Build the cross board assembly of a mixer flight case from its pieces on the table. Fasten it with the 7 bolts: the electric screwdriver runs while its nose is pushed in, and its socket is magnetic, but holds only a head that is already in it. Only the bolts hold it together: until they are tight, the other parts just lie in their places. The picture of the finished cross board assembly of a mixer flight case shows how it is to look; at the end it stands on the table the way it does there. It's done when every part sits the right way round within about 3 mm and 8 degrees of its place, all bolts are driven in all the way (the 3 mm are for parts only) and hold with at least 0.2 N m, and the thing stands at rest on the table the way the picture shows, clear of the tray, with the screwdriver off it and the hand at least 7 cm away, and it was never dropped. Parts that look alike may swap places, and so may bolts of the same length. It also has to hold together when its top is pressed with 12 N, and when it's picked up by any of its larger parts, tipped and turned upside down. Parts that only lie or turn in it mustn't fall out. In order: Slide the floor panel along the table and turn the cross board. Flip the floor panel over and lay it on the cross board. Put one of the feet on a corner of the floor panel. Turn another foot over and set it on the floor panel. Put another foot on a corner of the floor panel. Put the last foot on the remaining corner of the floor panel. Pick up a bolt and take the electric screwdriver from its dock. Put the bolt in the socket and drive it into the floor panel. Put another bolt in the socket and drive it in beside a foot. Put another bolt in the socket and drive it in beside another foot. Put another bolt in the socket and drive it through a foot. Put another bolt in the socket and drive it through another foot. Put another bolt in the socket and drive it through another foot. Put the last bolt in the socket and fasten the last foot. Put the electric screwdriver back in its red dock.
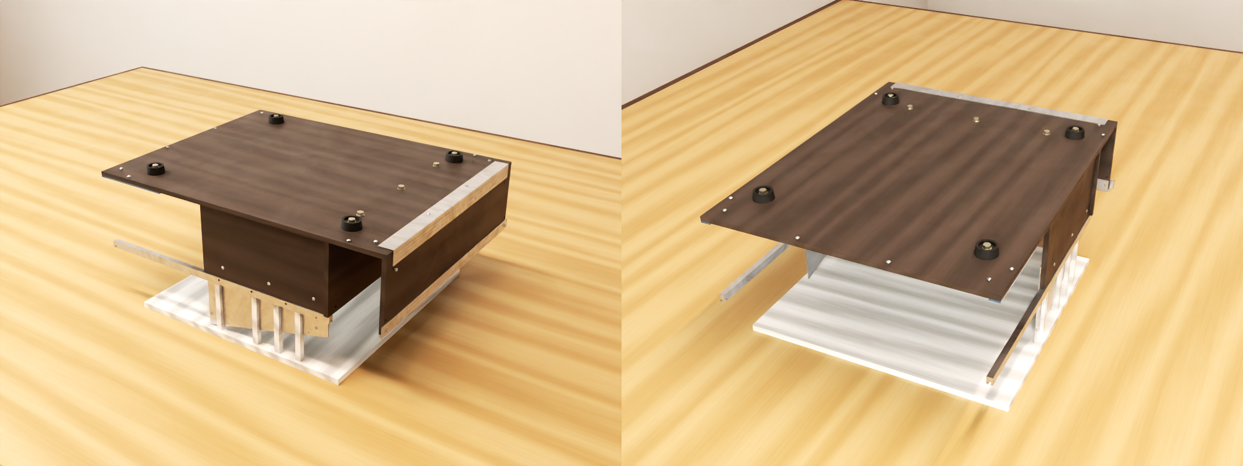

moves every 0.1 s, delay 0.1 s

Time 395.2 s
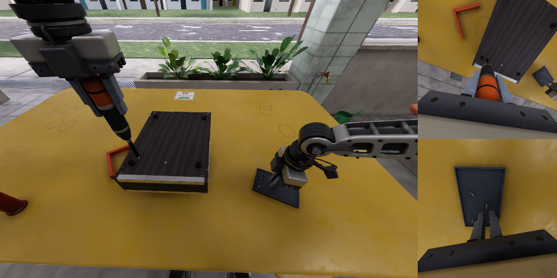C545 R553610307489599502482500402010e617526274 L450541310500600500599500516034e389505276 E500545

hold
hold
hold
hold
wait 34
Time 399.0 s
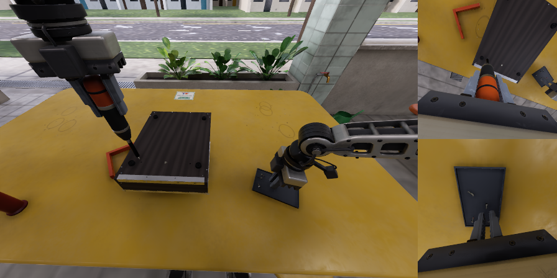C545 R553610307489599502482500402010e617526274 L450541310500600500599500516034e389505276 E500545

hold
hold
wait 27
L501502499
L501504499
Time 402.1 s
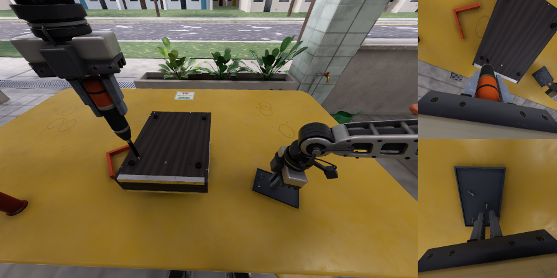C545 R553610307489599502482500402010e617526274 L450541310500600500599500516034e389505276 E500545

L501504499
L501504499
L501503499
hold
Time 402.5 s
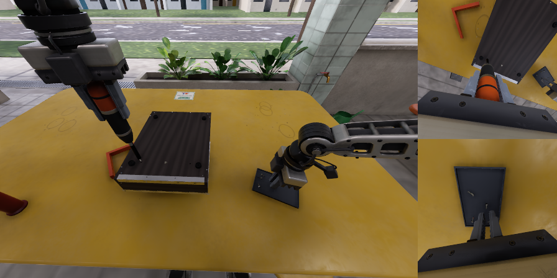C545 R553610307489599502482500402010e617526274 L450544310500600501599500516034e388506276 E500545

L500501500
L500501500
L500501500
L500501500
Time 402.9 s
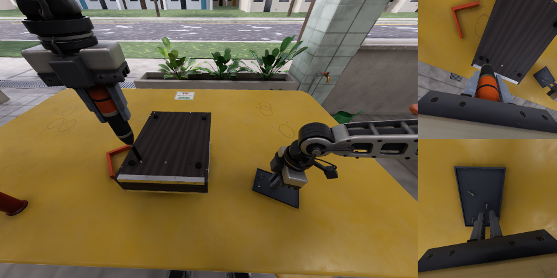C545 R553610307489599502482500402010e617526274 L450545310500600500599500516034e388507276 E500545

L500501500
L500501500
L500502500
L500503500
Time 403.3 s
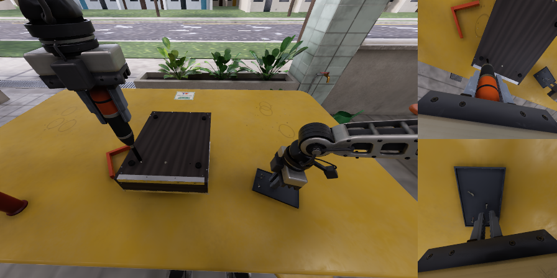C545 R553610307489599502482500402010e617526274 L450546310500600500599500516034e388507276 E500545

L500502500
L500502500
L500499500
hold
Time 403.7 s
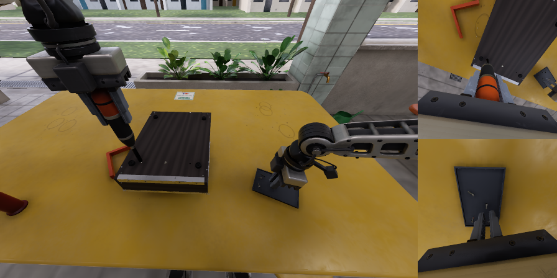C545 R553610307489599502482500402010e617526274 L450546310500600500599500516034e388507276 E500545

hold
hold
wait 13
R500500500500499500500
R500500500500496500500 L500501500
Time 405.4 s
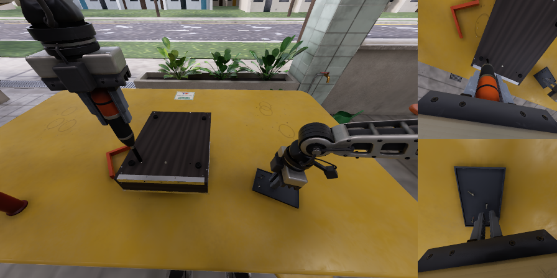C545 R553610307489599502482500402010e617526274 L450546310500600500599500516034e388507276 E500545

R500500500500493500500 L500502501
R500500499500490500500 L500504500
R500500500500487500500
R500500500500484500500 L500504500
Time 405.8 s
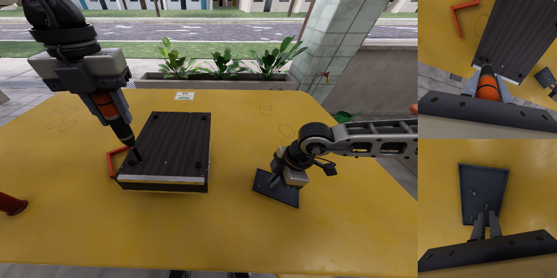C545 R553610306489599501494500400010e616526274 L450547310500600500599500516034e388508277 E500545

R499500500500482500500 L501504500
R500500500500481500500
R500500500500481500500 L501503501
R500500499500481500500 L500503501
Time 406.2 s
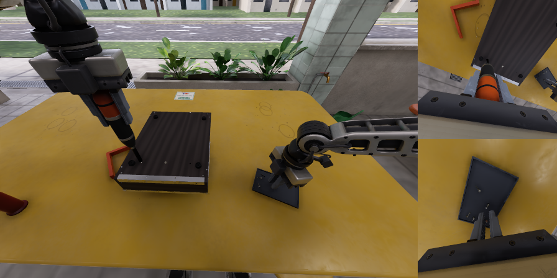C545 R553610307489599498521500402010e616526275 L450547310500600500599500516034e388508277 E500545

R500500499500482500500e497496503
R500500500500482500500
R500499501500481500500 L500503500
R501499500500481500500 L500504500
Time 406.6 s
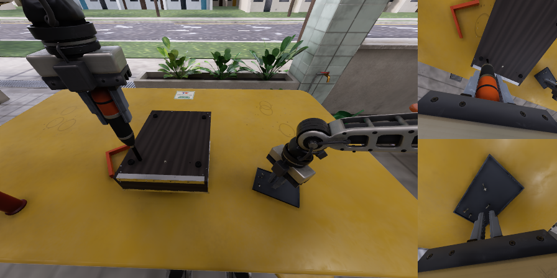C545 R553609306490599495547500412010e615524276 L450546310500600500599500516034e388507277 E500545

R501500500500482500500
R501500500500482500500
R500500500500481500500
R500500500500481500500
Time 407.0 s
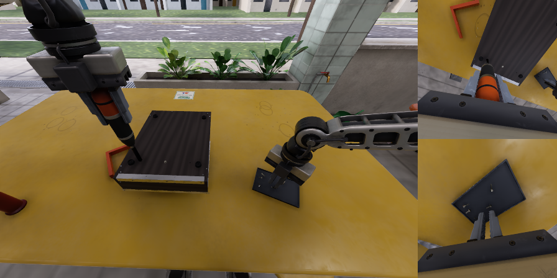C545 R553609306492599492570500429010e614524277 L450546310500600500599500516034e388508277 E500545

R500500500500481500500
R500500500500482500500e496496505
R500500500500482500500
R501501500500481500500
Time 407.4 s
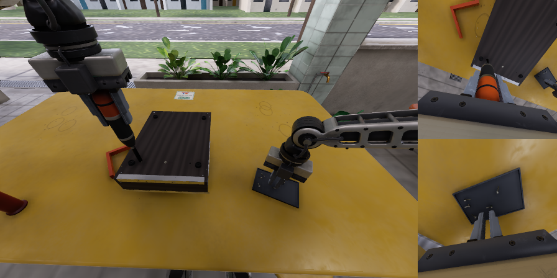C545 R553610306494599491587501451010e613525279 L450548310500600500599500516034e388508277 E500545

R501501500500481500500
R500499501500482500500
R500499501500482500500
R500500500500481500500
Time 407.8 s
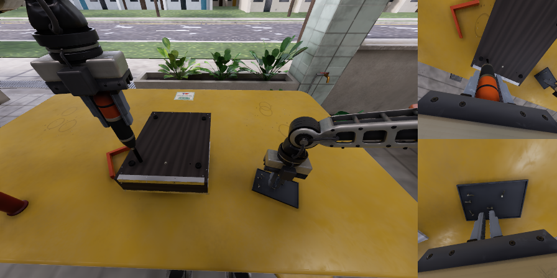C545 R553610306497599489597501477010e612524280 L450548310500600500599500516034e388508277 E500545

R501500500500481500500
R501500500500481500500
R500500501500482500500
R500500501500482500500e496496504
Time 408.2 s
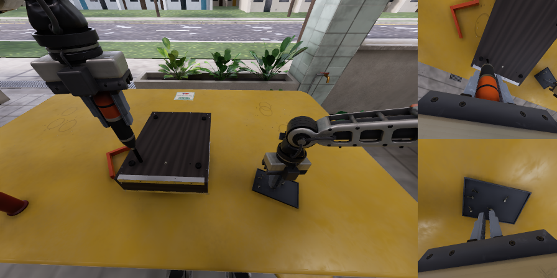C545 R553610306500599489600501506010e611524281 L450548310500600500599500516034e388508277 E500545

R501500500500481500500
R501500500500481500500
R501500500500482500500
R500500500500482500500
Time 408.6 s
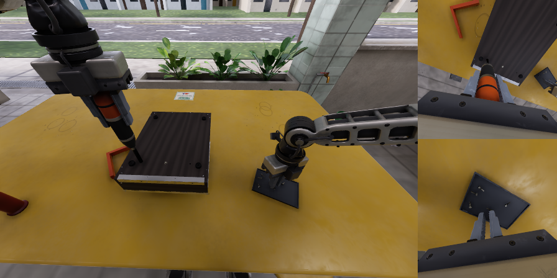C545 R554610306503599489594501533010e610523282 L450548310500600500599500516034e388508277 E500545

R500501500500481500500
R500501501500481500500
R501500501500481500500
R500500501500482500500
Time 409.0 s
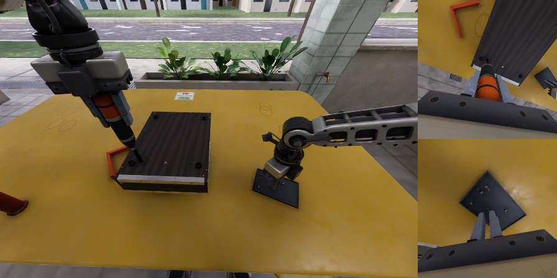C545 R554610306506599491581501558010e609523283 L450548310500600500599500516034e388508277 E500545

R500500501500482500500e497496502
R500500501500481500500
R501499501500481500500
R501500501500482500500
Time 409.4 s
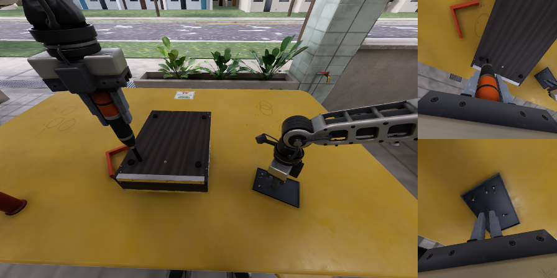C545 R554609306508599493562501579010e608521284 L450547310500600500599500516034e388508277 E500545

R500501500500482500500
R500501500500481500500
R500500501500481500500e503507498
R500500501500482500500
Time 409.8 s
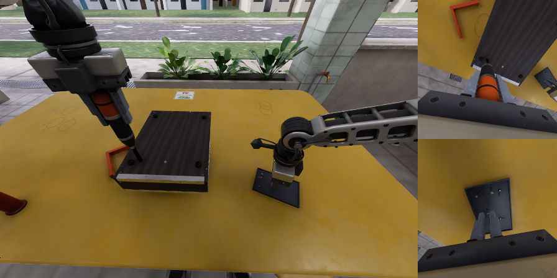C545 R554609307510599496537501593010e608521284 L450547310500600500599500516034e388508277 E500545

R500500501500482500500
R500500501500481500500
R500500500500481500500
R500500500500482500500
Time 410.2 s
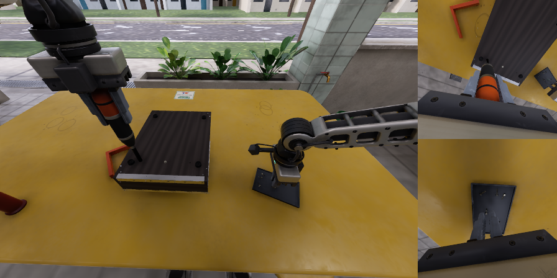C545 R554609307510599498510501600010e609523284 L450547310500600500599500516034e388508277 E500545

R500500500500482500500
R500500501500481500500
R500500501500481500500
R500501501500482500500e500496500
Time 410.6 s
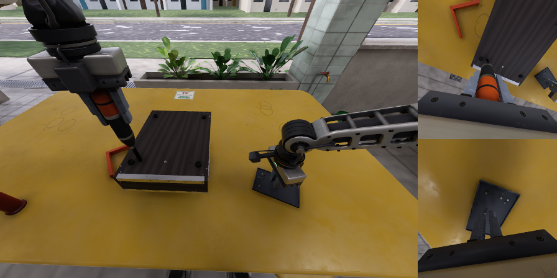C545 R554609307510599502482500598010e609522283 L450547310500600500599500516034e388508277 E500545

R500501501500482500500
R500500501500481500500
R500500500500481500500e505506496
R500500500500482500500
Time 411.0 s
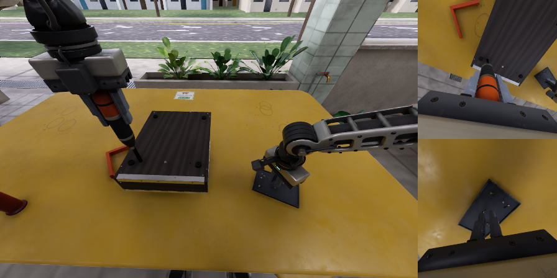C545 R554609307509599504455500589010e609522283 L450547310500600500599500516034e388508277 E500545

R500500501500482500500
R500500501500481500500
R499500501500481500500
R499500501500482500500
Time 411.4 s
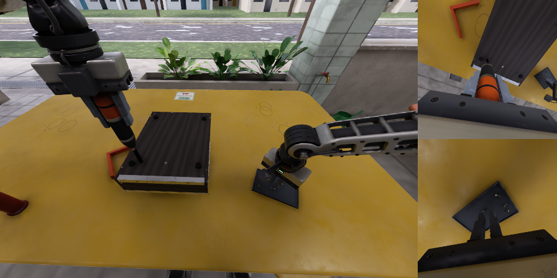C545 R554610307508599507432500573010e611524281 L450548310500600500599500516034e388508277 E500545

R500500501500482500500
R500500500500481500500
R499500500500481500500
R499500501500481500500
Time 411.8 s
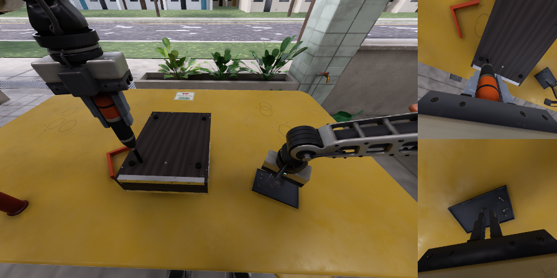C545 R554610307506599509414500551010e612524280 L450548310500600500599500516034e388508277 E500545

R499500501500482500500e504506495
R500501500500482500500
R500501500500481500500
R500500501500481500500
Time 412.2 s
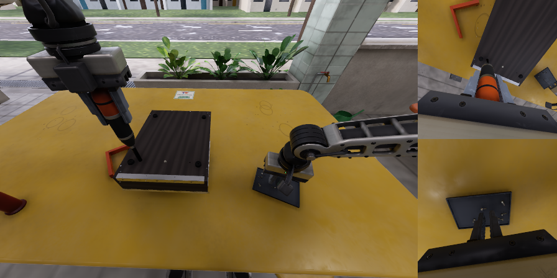C545 R554609308503599510403500526010e613524279 L450546310500600500599500516034e388508277 E500545

R499500500500482500500
R499500500500482500500
R499500500500481500500
R499500500500481500500
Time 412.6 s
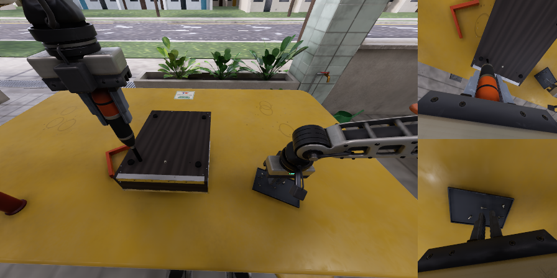C545 R554609308500599511400500498010e614524277 L450547310500600500599500516034e388508277 E500545

R499500500500482500500
R500500500500482500500
R500500500500481500500e503504496
R500500500500481500500
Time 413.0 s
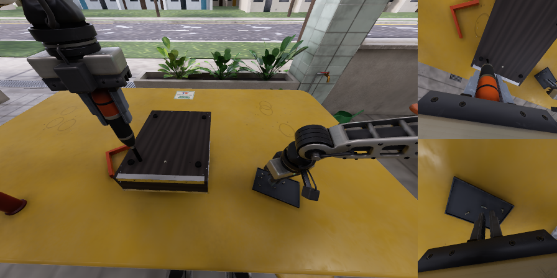C545 R553609308497599510405500470010e615524276 L450547310500600500599500516034e388508277 E500545

R500500500500481500500
R500500500500482500500
R500501501500485500500
R500501501500492500500
